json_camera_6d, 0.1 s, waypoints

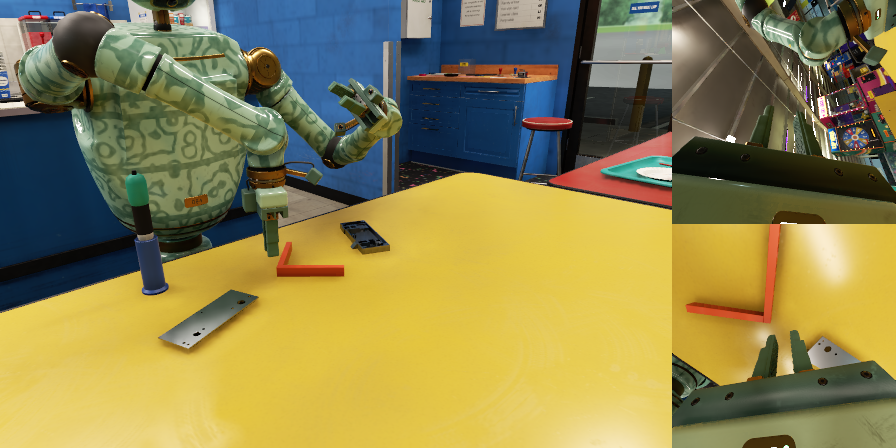R -120 43 867, 1 94 34, 32 32 -89, 19. L 8 -253 915, -50 -2 -87, 52 79 -32, 29. Base. Camera 411, -3 -94 -35
{"right": {"position": [-0.120, 0.043, 0.867], "rotation": [0.947, -0.120, 0.299, 0.322, 0.322, -0.890], "gripper": 0.019}, "left": {"position": [0.008, -0.253, 0.915], "rotation": [-0.689, 0.614, 0.385, 0.525, 0.789, -0.319], "gripper": 0.029}, "base": [0.000, 0.000, 0.000]}

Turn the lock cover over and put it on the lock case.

{"right": {"position": [-0.137, 0.043, 0.838], "rotation": [0.887, -0.167, 0.431, 0.462, 0.298, -0.835], "gripper": 0.019}, "left": {"position": [0.008, -0.253, 0.914], "rotation": [-0.683, 0.620, 0.385, 0.532, 0.784, -0.318], "gripper": 0.029}, "base": [0.000, -0.001, 0.000]}
